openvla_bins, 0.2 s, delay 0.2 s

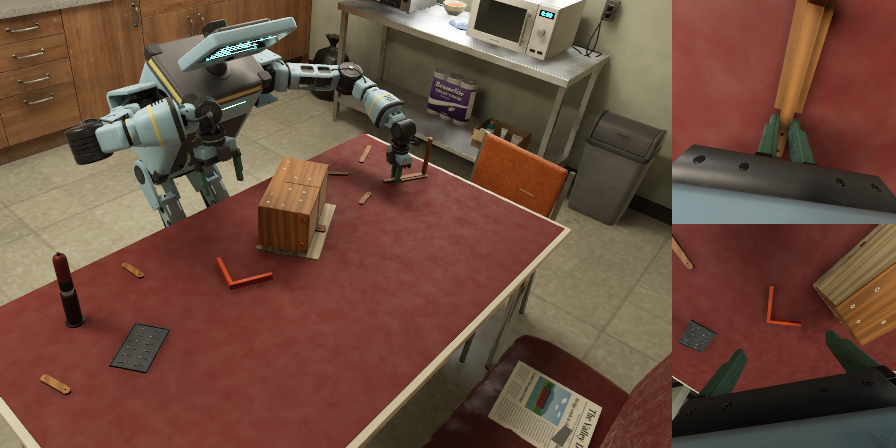R -314 -111 1620, 12 89 44, 66 -40 64, 110. L 229 -176 2246, -8 80 59, 41 57 -71, 15. Base. Camera 1174, 8 -80 -59

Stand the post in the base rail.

128 128 128 128 128 128 255 129 115 117 126 128 129 0 128 128 128
